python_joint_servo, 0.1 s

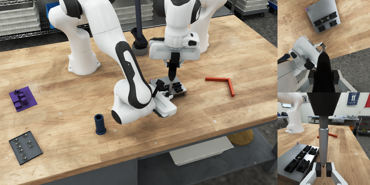R joints 7 41 7 114 81 82 26, 528 -35 107, -31 95 -10, 95 31 0, 9. L joints 19 14 22 109 -6 58 24, 526 -27 278, -1 1 -100, 34 94 0, 34. Camera 1307 -427 917, -70 22 -68, 30 95 0
right.servo_j([0.130, 0.718, 0.128, 1.987, 1.415, 1.439, 0.450])
right.gripper.move(0.009)
left.servo_j([0.328, 0.247, 0.391, 1.909, -0.108, 1.020, 0.417])
left.gripper.move(0.034)

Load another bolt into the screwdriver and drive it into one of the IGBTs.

right.servo_j([0.130, 0.715, 0.128, 1.988, 1.416, 1.438, 0.452])
right.gripper.move(0.016)
left.servo_j([0.327, 0.248, 0.391, 1.912, -0.106, 1.013, 0.415])
left.gripper.move(0.000)
